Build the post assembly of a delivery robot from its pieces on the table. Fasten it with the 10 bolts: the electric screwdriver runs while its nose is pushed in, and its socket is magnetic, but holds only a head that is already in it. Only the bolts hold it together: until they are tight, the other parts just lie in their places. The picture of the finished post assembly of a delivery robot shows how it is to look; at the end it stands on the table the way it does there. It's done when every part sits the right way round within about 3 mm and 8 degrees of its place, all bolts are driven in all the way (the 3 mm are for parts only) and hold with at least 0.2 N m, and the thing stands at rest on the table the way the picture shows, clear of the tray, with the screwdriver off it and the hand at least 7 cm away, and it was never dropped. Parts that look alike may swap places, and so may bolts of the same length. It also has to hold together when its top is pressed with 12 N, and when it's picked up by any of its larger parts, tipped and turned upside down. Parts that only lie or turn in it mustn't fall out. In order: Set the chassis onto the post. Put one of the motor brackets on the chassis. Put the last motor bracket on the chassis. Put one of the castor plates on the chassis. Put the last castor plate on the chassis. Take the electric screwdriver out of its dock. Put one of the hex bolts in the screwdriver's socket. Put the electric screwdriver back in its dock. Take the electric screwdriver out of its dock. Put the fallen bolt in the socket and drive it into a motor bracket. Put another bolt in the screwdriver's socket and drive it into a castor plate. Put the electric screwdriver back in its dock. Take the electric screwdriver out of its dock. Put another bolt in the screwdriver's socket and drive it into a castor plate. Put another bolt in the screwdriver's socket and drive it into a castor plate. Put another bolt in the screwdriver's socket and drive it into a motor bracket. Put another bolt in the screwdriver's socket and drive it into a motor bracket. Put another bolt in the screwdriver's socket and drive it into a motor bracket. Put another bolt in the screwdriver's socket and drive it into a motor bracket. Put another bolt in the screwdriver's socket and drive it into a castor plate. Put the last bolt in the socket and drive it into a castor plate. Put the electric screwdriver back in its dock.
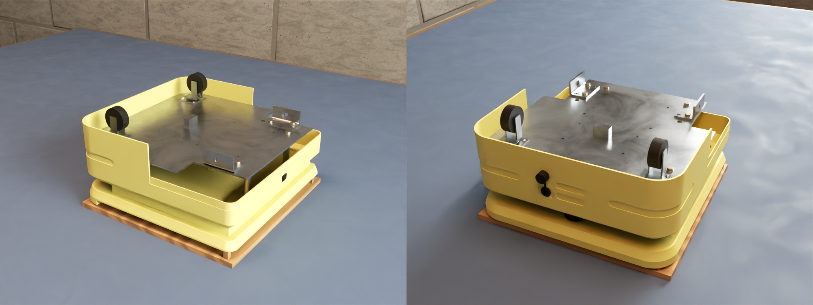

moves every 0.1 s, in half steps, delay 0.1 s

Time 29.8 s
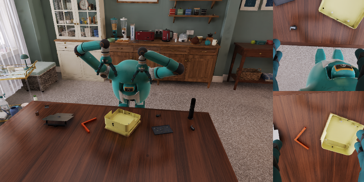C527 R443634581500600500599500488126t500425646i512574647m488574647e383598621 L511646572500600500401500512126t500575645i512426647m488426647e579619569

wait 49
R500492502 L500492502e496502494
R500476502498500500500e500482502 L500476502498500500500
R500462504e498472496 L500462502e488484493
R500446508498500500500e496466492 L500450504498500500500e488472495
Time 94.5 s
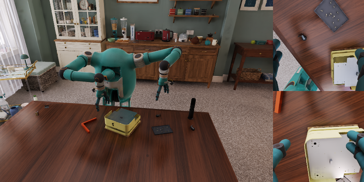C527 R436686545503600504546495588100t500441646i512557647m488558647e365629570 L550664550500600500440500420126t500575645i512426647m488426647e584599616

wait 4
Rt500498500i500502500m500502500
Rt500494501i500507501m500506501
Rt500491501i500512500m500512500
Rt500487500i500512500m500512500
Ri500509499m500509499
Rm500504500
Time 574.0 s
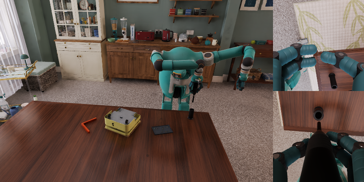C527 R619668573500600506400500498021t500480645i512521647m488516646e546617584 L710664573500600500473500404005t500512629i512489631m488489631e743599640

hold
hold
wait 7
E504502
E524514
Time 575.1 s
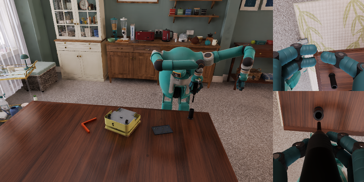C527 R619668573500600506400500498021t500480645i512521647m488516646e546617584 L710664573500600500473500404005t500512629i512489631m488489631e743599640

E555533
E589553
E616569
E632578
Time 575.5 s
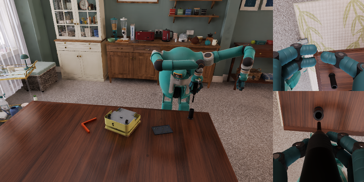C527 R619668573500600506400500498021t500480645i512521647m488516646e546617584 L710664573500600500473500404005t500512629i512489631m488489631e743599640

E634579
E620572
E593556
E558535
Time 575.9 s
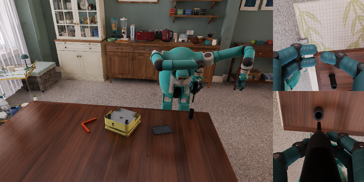C527 R619668573500600506400500498021t500480645i512521647m488516646e546617584 L710664573500600500473500404005t500512629i512489631m488489631e743599640

hold
hold
hold
hold
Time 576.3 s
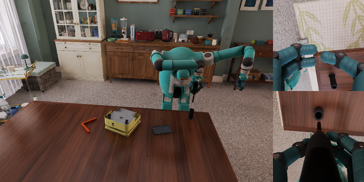C527 R619668573500600506400500498021t500480645i512521647m488516646e546617584 L710664573500600500473500404005t500512629i512489631m488489631e743599640

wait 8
Rm500482493
hold
hold
hold
R500500500
R500504498
R500514498
R501526496
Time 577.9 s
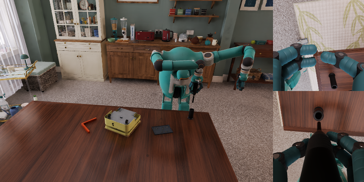C527 R619669573500600506400500498021t500480645i512521647m488516647e546617584 L710664573500600500473500404005t500512629i512489631m488489631e743599640

R501534494
R501534494m500482492
R501536496
R501536496
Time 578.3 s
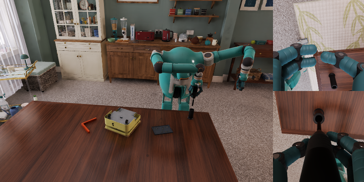C527 R619676571500600506400500498021t500480645i512521647m488516647e547621584 L710664573500600500473500404005t500512629i512489631m488489631e743599640

R500532498
R500526500
R500522500
R500520502
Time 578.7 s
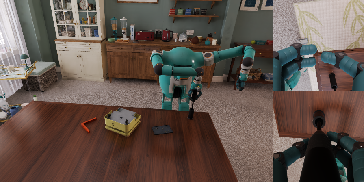C527 R619684571500600506400500498021t500480645i512521647m488516647e547625584 L710664573500600500473500404005t500512629i512489631m488489631e743599640

R500522500
R500536498
R500548498
R500554500
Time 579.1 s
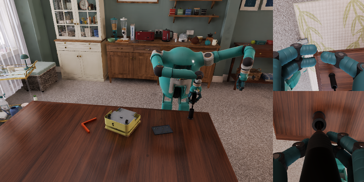C527 R619691571500600506400500498021t500480645i512521647m488516647e547629584 L710664573500600500473500404005t500512629i512489631m488489631e743599640

R500552500
R500540502
R500528502
R500516500
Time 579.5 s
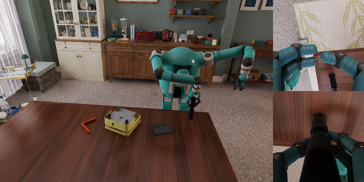C527 R620701571500600506400500498021t500480645i512521647m488516646e547635585 L710664573500600500473500404005t500512629i512489631m488489631e743599640

R500510500
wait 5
R500498500
R500500500
R500502500
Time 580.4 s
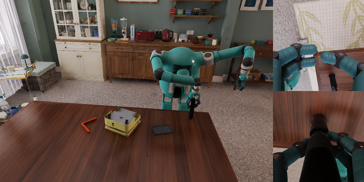C527 R619703571500600506400500498021t500480645i512521647m488516646e547637585 L710664573500600500473500404005t500512629i512489631m488489631e743599640

R500504500
R500504500
R500506500
R500506500
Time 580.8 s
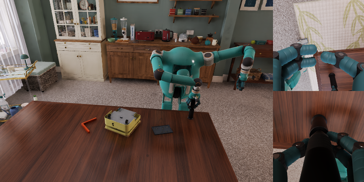C527 R619704571500600506400500498021t500480645i512521647m488516646e547637585 L710664573500600500473500404005t500512629i512489631m488489631e743599640

R502506502
R500498502
hold
hold
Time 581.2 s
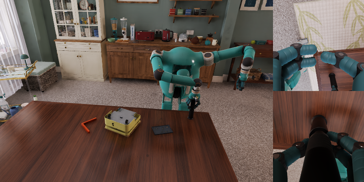C527 R619705571500600506400500498021t500480645i512521647m488516646e547637585 L710664573500600500473500404005t500512629i512489631m488489631e743599640

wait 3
R502500502t500521491i500480492m500488495
Rt500505498i500495498m500497499
Rt500499500i500501500m500501500
Rt500498500i500502500m500502500
Rt500497500i500502500m500503500
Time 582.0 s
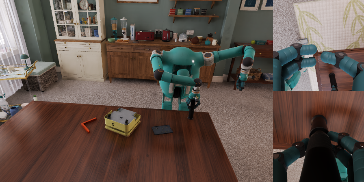C527 R619705571500600506400500498025t500479645i512523647m488518647e548637585 L710664573500600500473500404005t500512629i512489631m488489631e743599640

Rt500495500i500504500m500506500
Rt500487500i500513499m500517499
Rt500487500i500513499m500516499
Rt500491500i500507500m500511500
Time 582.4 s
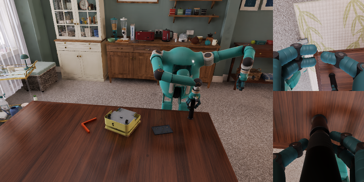C527 R620705571500600506400500498038t500472645i512529647m488525647e548637585 L710664573500600500473500404005t500512629i512489631m488489631e743599640

Rm500504500
Ri500499500
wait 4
R498500500t500496500i500504500m500504500
R498490500t500490500i500510500m500510500
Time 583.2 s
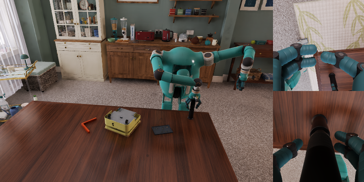C527 R620705571500600506400500498056t500463645i512536647m488536647e548637585 L710664573500600500473500404005t500512629i512489631m488489631e743599640

R500476500
R500452500
R500434500
R500426500
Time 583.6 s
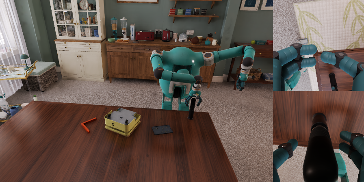C527 R620697571500600506400500498074t500454645i512545647m488545647e547634585 L710664573500600500473500404005t500512629i512489631m488489631e743599640

R500426500t500499500
R500430498498500500500
R499436496494500499500
R499450496492500500500
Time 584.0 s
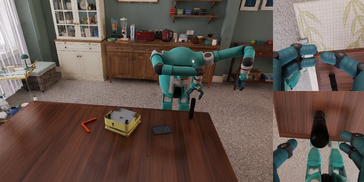C527 R620681571500600504400500498075t500453645i512546647m488545647e546625584 L710664573500600500473500404005t500512629i512489631m488489631e743599640

R499468496494500501500
R500484498
hold
hold
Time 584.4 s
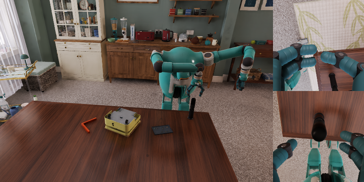C527 R619675570500600501400500498075t500453645i512546647m488545647e546620584 L710664573500600500473500404005t500512629i512489631m488489631e743599640

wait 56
R500508500
R500518500498500502500t500503500i500497500m500497500
R500534500497500504500t500505500i500495500m500495500
R502550502497500504500m500495500
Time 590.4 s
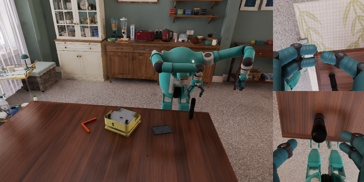C527 R619677570500600500400500498074t500453645i512545647m488545647e546621584 L710664573500600500473500404005t500512629i512489631m488489631e743599640

R502562500498500502500t500505500i500495500m500495500
R502568498t500503500i500498500m500497500
R498570498t500513498i500490499m500490499
R498566498t500521496i500484498m500484498
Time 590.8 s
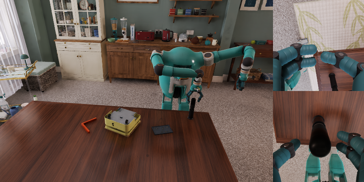C527 R620691570498600499400498498062t500460645i512539647m488539647e547629584 L710664573500600500473500404005t500512629i512489631m488489631e743599640

R498554498t500528492i500477495m500478495
R498540500t500496502i500501501m500501501
R498526500t500487504m500508502
R496524501t500485504i500510502m500510502
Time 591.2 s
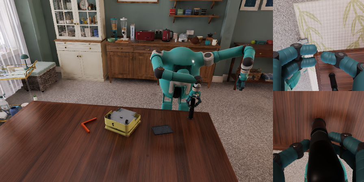C527 R620701569498600498400498498030t500477642i512525645m488525645e548633585 L710664573500600500473500404005t500512629i512489631m488489631e743599640

R498508500t500494501i500504501m500504501
Rt500499500i500501500
hold
Rm500499500
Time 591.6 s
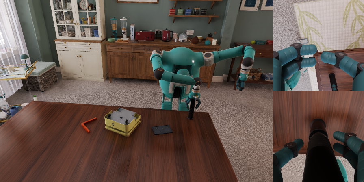C527 R619704570498600498400498498052t500465646i512533647m488534647e547635585 L710664573500600500473500404005t500512629i512489631m488489631e743599640

Rt500501500
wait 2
R500502500
R502508500
R502512500
R500512500
R498514500
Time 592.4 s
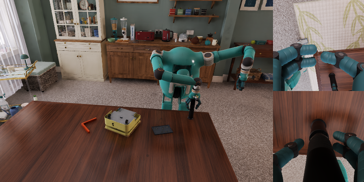C527 R619705570498600498400498498050t500466646i512533647m488533647e548636585 L710664573500600500473500404005t500512629i512489631m488489631e743599640

hold
R498512502
hold
R498510502
hold
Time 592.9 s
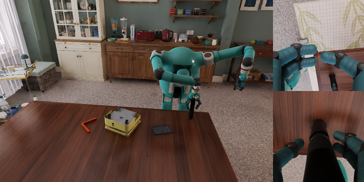C527 R619705570498600498400498498050t500466646i512533647m488533647e548636585 L710664574500600500473500404005t500512629i512489631m488489631e743599640

R498510502t500506500i500495500m500495500
hold
Rt500506500i500495500m500494500
Rt500506500i500495500m500494500
Rt500506500i500495500m500494500
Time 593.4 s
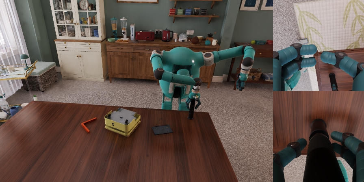C527 R619705570498600498400498498040t500471646i512529647m488529647e548636585 L710664574500600500473500404005t500512629i512489631m488489631e743599640

Rt500506500i500495500m500494500
Rt500506500i500495500m500494500
Rt500506500i500495500m500494500
Rt500501500i500495500m500499500
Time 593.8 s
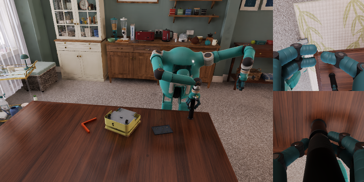C527 R619705570498600498400498498028t500478646i512523647m488522647e548636585 L710664574500600500473500404005t500512629i512489631m488489631e743599640

Rt500512495i500492497m500491497
Rt500524489i500483494m500482493
Rt500533481i500475489m500474488
R498510502t500532483i500476490m500475489
R498512502t500532483i500476490m500475489
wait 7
R498510502e500496500
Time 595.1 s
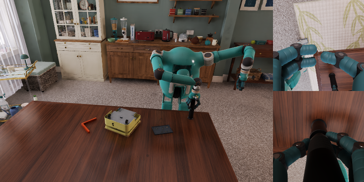C527 R619705570499600498400499498022t500480645i512520646m488520646e548636585 L710664574500600500473500404005t500512629i512489631m488489631e743599640

R498506502
R498500502
R498488500500500500500
R498472500
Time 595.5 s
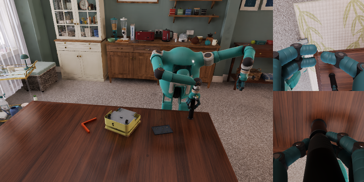C527 R619705570498600498400498498023t500480645i512520646m488520646e548635585 L710664573500600500473500404005t500512629i512489631m488489631e743599640

R500446500
R500428500
R500424498
R504426501
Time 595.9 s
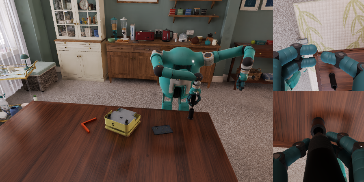C527 R619693569499600498400499498023t500480645i512520646m488520646e547629584 L710664573500600500473500404005t500512629i512489631m488489631e743599640

R502424500
R498426498
R498446498
R500466500
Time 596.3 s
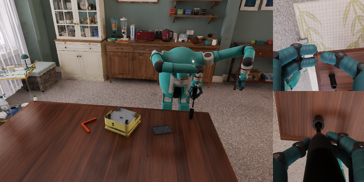C527 R619677569499600498400499498023t500480645i512520646m488520646e547620584 L710664573500600500473500404005t500512629i512489631m488489631e743599640

R500484500
hold
hold
hold
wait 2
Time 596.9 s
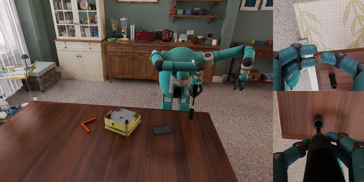C527 R619674569499600498400499498023t500480645i512520646m488520646e547617584 L710664573500600500473500404005t500512629i512489631m488489631e743599640

hold
Ri500475489
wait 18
R500496500
R500486500
R500474500
R500468500
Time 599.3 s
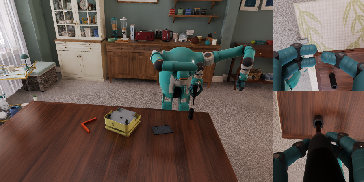C527 R619672569499600498400498498023t500480645i512520646m488520646e547617584 L710664573500600500473500404005t500512629i512489631m488489631e743599640

R500472500
R500484500
hold
hold
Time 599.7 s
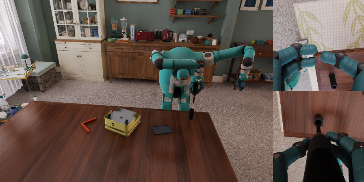C527 R619668569499600498400499498023t500480645i512520646m488520646e547614585 L710664573500600500473500404005t500512629i512489631m488489631e743599640

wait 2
B500497500
B501492500
B501485500
B502478500
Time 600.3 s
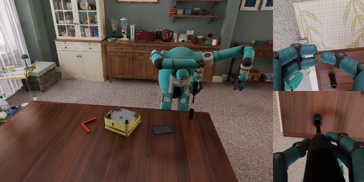C527 R618668569498600498400498498023t500480645i512520646m488520646e545614585 L708664573499600500473500404005t500512629i512489631m488489631e741599640

B502473500
B503470500
B503467500
B503466501
